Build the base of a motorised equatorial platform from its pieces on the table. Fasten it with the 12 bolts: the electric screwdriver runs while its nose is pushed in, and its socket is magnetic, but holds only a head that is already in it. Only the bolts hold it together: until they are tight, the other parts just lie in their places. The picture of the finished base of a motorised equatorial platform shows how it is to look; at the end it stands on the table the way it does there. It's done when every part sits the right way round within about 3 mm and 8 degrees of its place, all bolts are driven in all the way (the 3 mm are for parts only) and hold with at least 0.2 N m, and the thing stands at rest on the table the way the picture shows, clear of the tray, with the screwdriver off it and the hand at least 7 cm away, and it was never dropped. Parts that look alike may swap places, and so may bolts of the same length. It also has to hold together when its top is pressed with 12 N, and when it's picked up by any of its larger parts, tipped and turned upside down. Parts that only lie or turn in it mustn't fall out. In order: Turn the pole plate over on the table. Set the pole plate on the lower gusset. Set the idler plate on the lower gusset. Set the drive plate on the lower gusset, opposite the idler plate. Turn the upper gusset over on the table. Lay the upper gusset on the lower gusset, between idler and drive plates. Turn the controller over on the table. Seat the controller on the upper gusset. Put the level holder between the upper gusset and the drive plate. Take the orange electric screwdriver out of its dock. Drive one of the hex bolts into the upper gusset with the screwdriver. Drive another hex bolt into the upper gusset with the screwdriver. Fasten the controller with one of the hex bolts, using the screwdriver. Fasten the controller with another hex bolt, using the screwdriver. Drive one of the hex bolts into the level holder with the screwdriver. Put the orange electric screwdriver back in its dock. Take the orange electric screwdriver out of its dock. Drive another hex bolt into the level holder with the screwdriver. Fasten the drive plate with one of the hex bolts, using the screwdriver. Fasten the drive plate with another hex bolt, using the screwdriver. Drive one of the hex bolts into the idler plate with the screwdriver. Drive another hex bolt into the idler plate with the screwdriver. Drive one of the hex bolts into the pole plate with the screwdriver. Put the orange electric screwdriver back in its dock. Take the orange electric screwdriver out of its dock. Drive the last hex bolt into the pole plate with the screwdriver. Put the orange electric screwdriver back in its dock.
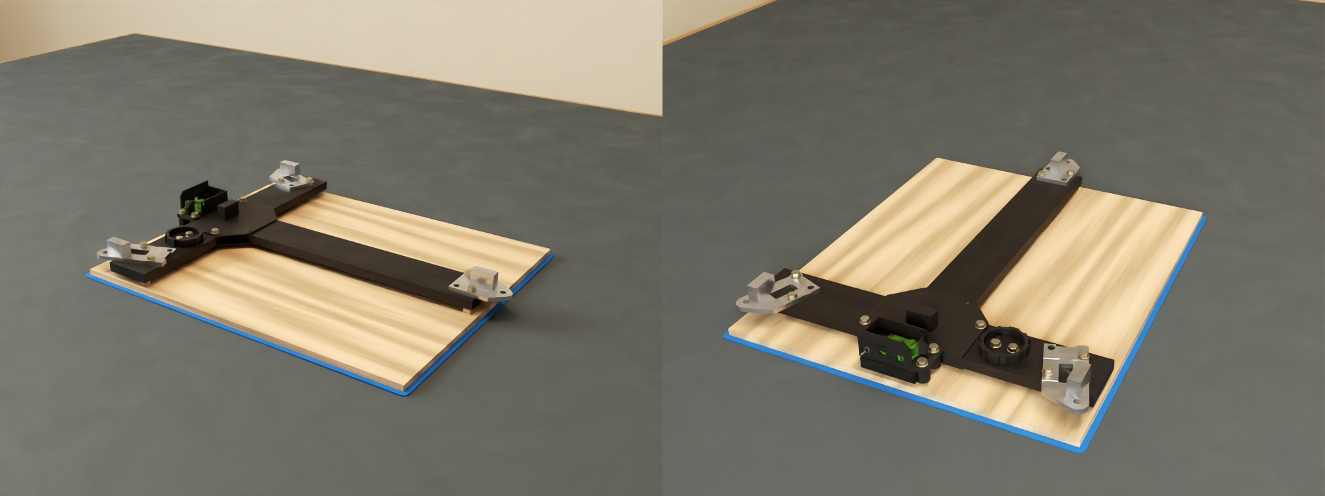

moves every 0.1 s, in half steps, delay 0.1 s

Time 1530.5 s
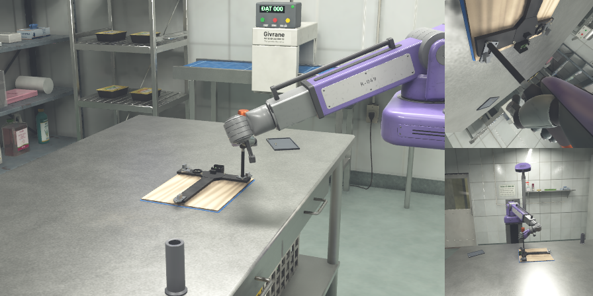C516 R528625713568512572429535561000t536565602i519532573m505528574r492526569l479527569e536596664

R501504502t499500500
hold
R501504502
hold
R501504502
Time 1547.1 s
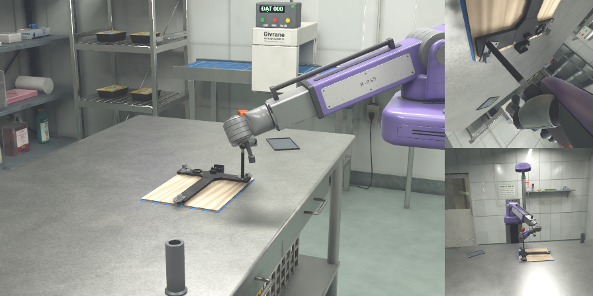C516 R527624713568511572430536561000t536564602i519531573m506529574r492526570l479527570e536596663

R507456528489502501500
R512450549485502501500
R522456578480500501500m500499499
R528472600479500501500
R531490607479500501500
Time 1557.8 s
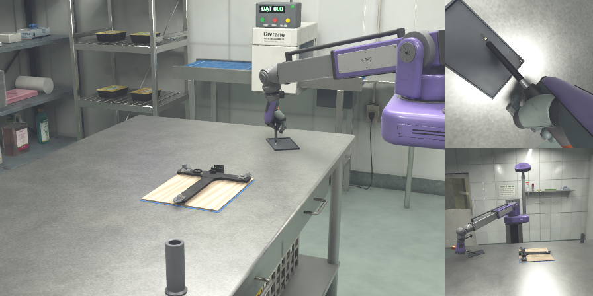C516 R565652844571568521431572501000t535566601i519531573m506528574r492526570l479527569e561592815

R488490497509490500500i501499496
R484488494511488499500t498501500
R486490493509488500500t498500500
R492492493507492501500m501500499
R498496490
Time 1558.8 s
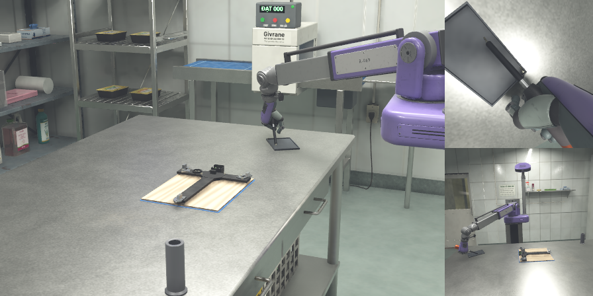C516 R561651839569565533431573501000t536564602i519531573m506529574r492526570l479527569e559591806

R504496476r500503483
R503496474
R503496474t497503499
R501496475
R500496476i501499496
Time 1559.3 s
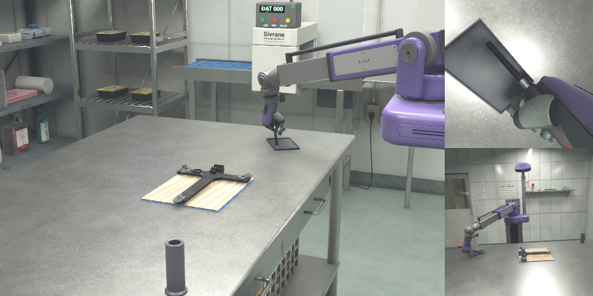C516 R562651833569565533431572501000t535565602i519532573m506528574r492526570l479527569e560591800

R499496479498500501500
R500498482m500500499
Rl504501482
R500500500
R501500502
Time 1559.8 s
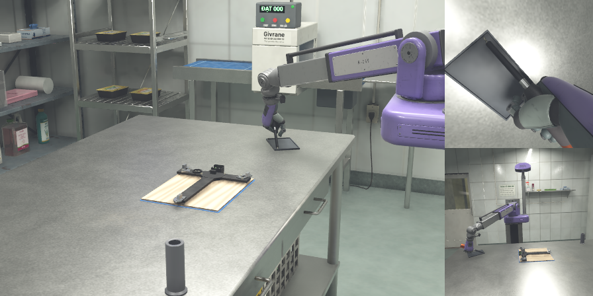C516 R561651829569565533431573500000t535565602i519532573m506529574r492526570l480527569e560591796

R502502499t497503499i502499496
R501500497m500501500
R500498496l503500482
R499496494
R501496493
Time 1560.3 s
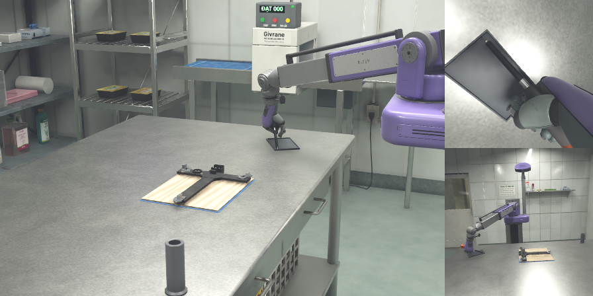C516 R561652829569565532431572500000t534565602i519532574m506529574r492526570l480527569e560592796

R504494494502504495500t497504498
R508494494503510488500
R508494494501512484500r499503484
R506494495500512482500m500499499
R506492493501512479500t498504497
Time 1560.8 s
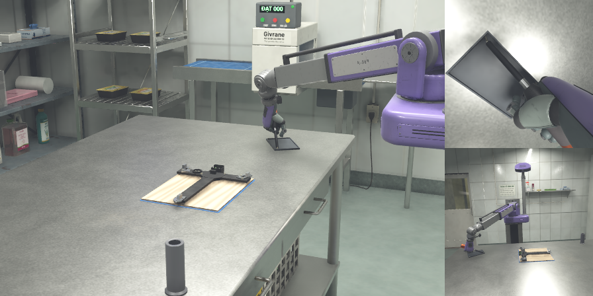C516 R563651827576558527438579505000t534565602i519532574m506529574r492526570l479527569e557592796

R506490493501512479500
R506490493502512481500
R506492493504512480500
R506492493501512479500
R506492493501512479500
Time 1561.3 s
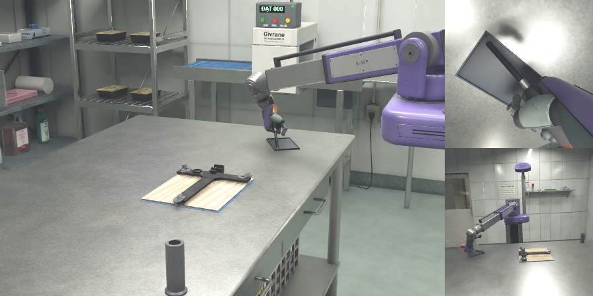C516 R565648826589543518455588512000t535566601i519532574m506529574r491526570l479527569e549595798

R505492491502512481500m499500499
R505490491503510483500
R504490494501506488500
R500488496t497503499
R499488498r500503483
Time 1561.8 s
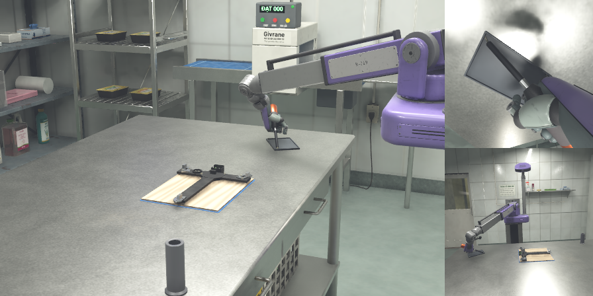C516 R566646824595530509469594516000t535566601i519532574m505529574r491526570l479527569e543598800

R501488502m501500500l503500483
R501492506
R502494508
R502496508
R501496506i501498495m500501499
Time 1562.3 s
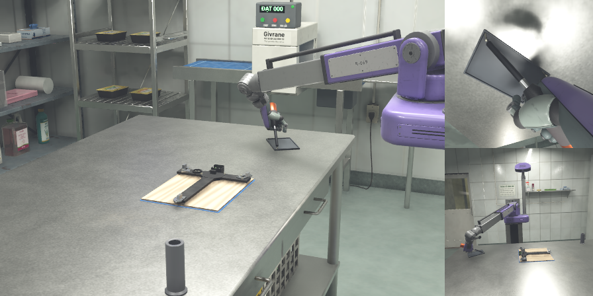C516 R566644826595529510469594516000t535565602i519532574m506529574r492526570l479527569e542597801

R500498504t498503498
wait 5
Rt498503498
Rm500499500
Rt499503499l504500482
hold
hold
Ri502499496m500500499r500503484
hold
hold
Rt498503498l503500483
hold
hold
hold
Ri501499495
hold
hold
Rm500501499
Ri500498496
hold
hold
hold
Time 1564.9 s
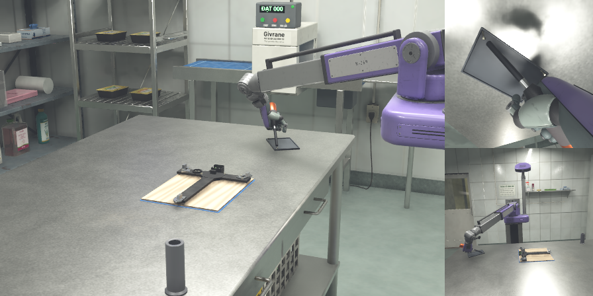C516 R566645827595529510469594516000t536565601i519531573m506529574r492526570l480527569e542597802

hold
Rr499503484
Ri501499496
Rm500499500
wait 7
Rr500503484
hold
Rt499502498m500501499
hold
hold
Rt499502499
hold
hold
Rt498502500
hold
Rm500500499
hold
hold
Rm499499500
hold
hold
Rm500500499
Ri501500496
Rm501500499
hold
Ri501499496
hold
hold
hold
Rm500501500
hold
hold
hold
Rt498503498m500500499r499503484
Ri501498496
hold
hold
hold
hold
hold
Rt498502499r500503484
Ri500499496m500499499
hold
hold
hold
R502492499501500502500
R502484499502500504500
R504478498502500508500t499502500
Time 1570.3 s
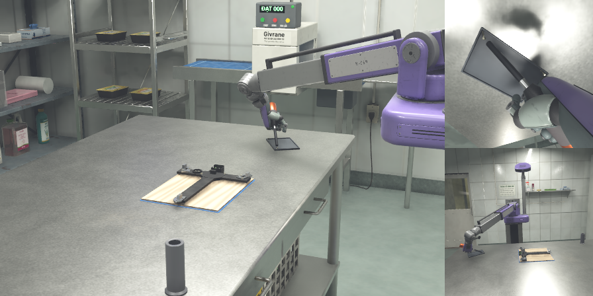C516 R566644827595529510469594516000t536565601i519531573m506528574r492526570l480527569e542596802

R508486498503500516500
R514494496502500523500i501499497
R515498495503500530500m500501500
R518500496506500535500t498503498
R520502495506502537500
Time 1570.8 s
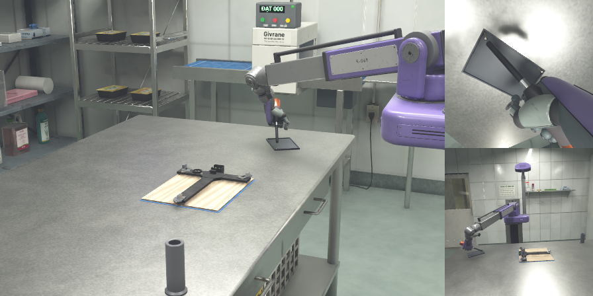C516 R568643826589543511455588518000t536565602i519531574m506529574r492526570l480527569e550590800

R521504492506504537500
R522508490506506537500
R522514490508506536500
R523516492508508536500
R520516491507508534500t498503498
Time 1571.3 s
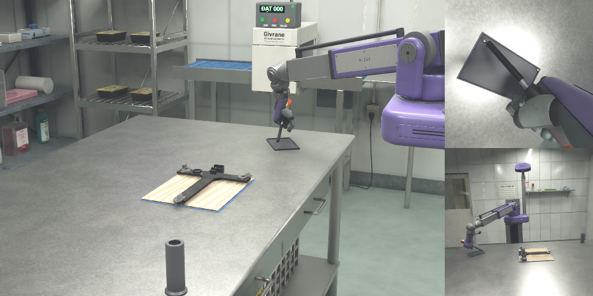C516 R572646825571569511431568525000t536565602i519531574m505529574r492526570l480527569e569586795

R518514491507508528500m500499499
R514514491506506522500l503501484
R508516494502504514500
R505518496
hold
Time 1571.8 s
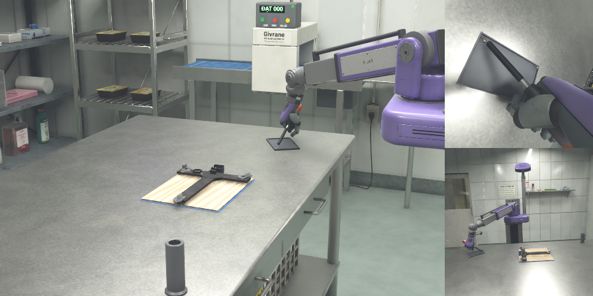C516 R575652823555583511419549533000t536565601i519531574m505528574r492526570l480527570e583589790

hold
Ri501498496m500500499
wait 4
Rl503500483
Ri502499496m500501499r499503484
hold
hold
Rt498501500i501499496
Rt498500500
hold
hold
Rr500503484
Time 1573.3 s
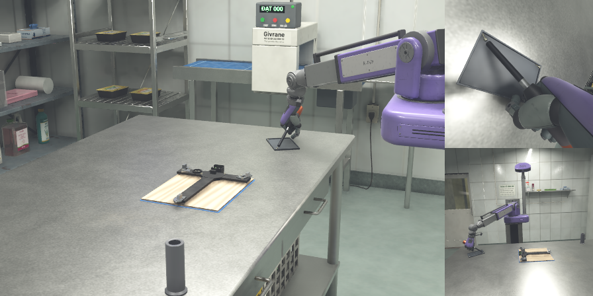C516 R576653823555583511419549533000t536564602i519531574m505529574r492526570l479527570e583591790

hold
Rm500499500
hold
Ri500499496
hold
Rt497502500
Ri501500496
hold
Rt497503499
hold
Rm500501499
hold
hold
Rt497503498
Ri501499496
hold
hold
hold
Rm501500499
hold
Ri501498496
Rt497503499m500499499
hold
hold
hold
hold
Rt497504498i502499496m499500499
hold
Rl504500483
hold
hold
hold
Rt497504497
Rl503500483
Rm501501500
hold
hold
hold
Rt498503499m500500499
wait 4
Rt498503498
Rm499500499
hold
hold
Rt498503499
Rm500499499
hold
Rt498503498i501499496
hold
Rm501500499
hold
Rt499502499
hold
hold
hold
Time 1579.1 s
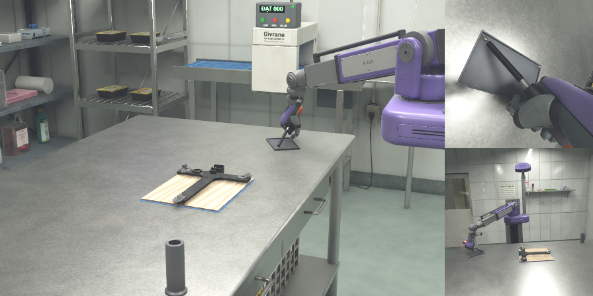C516 R576653823555583511419549533000t536565601i519531574m506529574r492526570l480527570e583591790

hold
Rm500501500
Rr499503484
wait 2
Rm499500499
hold
R503498496500504500500i500499495
R503500492500506500500
R498502492500504500500r500503484
R495502494
R496502495
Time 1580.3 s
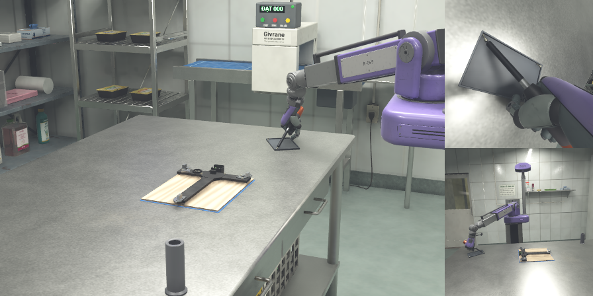C516 R576654821555583509420549535000t536565601i519532573m505529574r492526570l480527570e583591790

R498502496m501499499
hold
R500498496i501498496
hold
R498496496
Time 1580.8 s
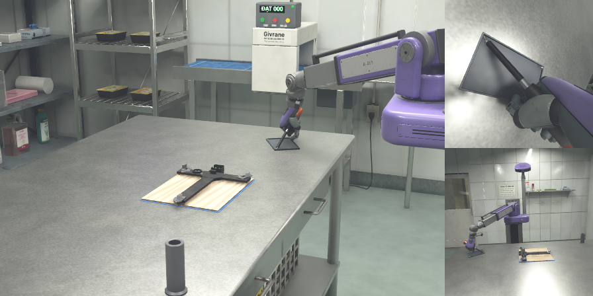C516 R575655821555583509420549535000t536565601i519531573m506528574r492526570l480527570e583592789

R500496496497506495500i501499496
R503494492494510487500
R505494491490510485500m500500499
R505494491490512485500
R505494491490512483500
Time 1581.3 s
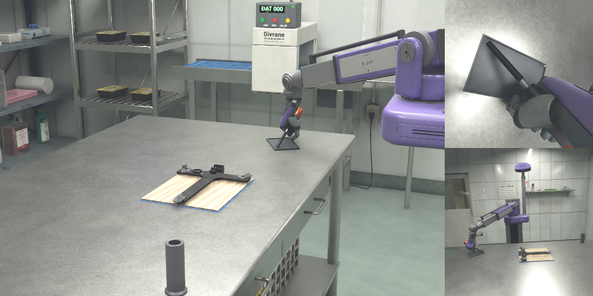C516 R576654819561579502426556537000t536565601i519531573m506528574r492526570l480527570e579592791

R505492491490512483500m500501500
R502492490490512483500
R502492490491512482500
R500494491491512482500
R499494489490512483500m499500499
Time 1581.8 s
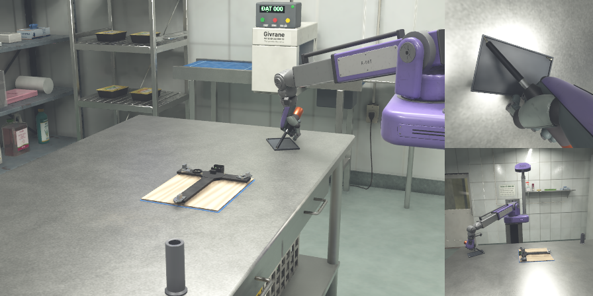C516 R578653817572568487440570538000t536565601i519531573m506529574r492526570l479527570e573592795

R500492491490510483500
R500492491490510483500
R499492494
R498490496499502494500
R499488498501500497500t498503499
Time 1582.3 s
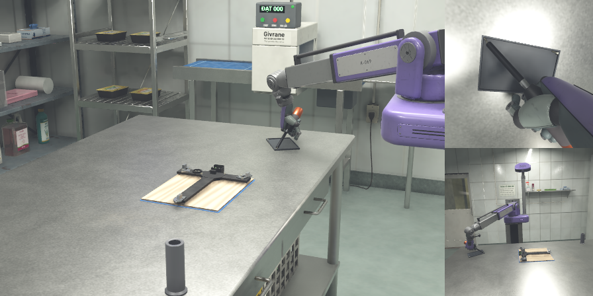C516 R579651815578557475453581536000t536565601i519531573m505529574r492526570l479527569e567593800

R500490500t498502500m501500499
R502492504t498501500
R503496507i501500496
R506496508
R505496506
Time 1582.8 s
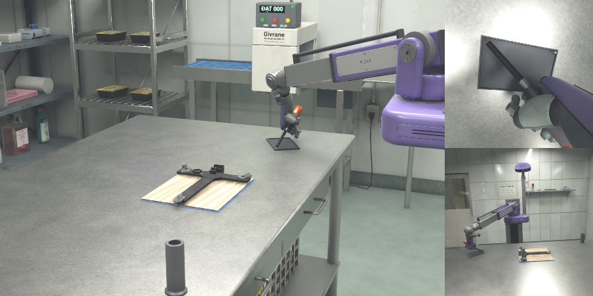C516 R579650816579556475455581536000t536564602i519531573m506529574r492526570l480527570e566592801

R504496503t497502499
hold
Rm500499499l503500482
Rt497502499
hold
Ri501499497
hold
hold
Rm500500499
Rt497503498
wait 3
Rm500501499
Ri502498496
Rt497503499
hold
